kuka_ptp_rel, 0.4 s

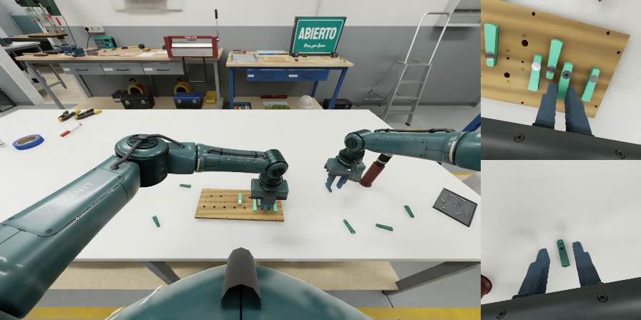R joints 94 46 -124 73 103 -61 23, 528 -362 43, -1 0 -100, 1 100 0, 32. L joints 81 -4 -105 71 85 -73 -105, 439 -88 34, 1 0 -100, -4 -100 0, 13. Torso joints 371. Base. Head 0 42. Camera 113 0 546, 74 0 -67, 0 -100 0

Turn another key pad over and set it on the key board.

R: PTP_REL {A1 -3.65, A2 -1.68, A3 0.78, A4 -3.57, A5 0.15, A6 1.89, A7 -1.38}
L: PTP_REL {A1 -0.98, A2 -0.27, A3 -0.43, A4 -0.77, A5 -0.65, A6 0.60, A7 0.32}
L: GRIP(0.0)
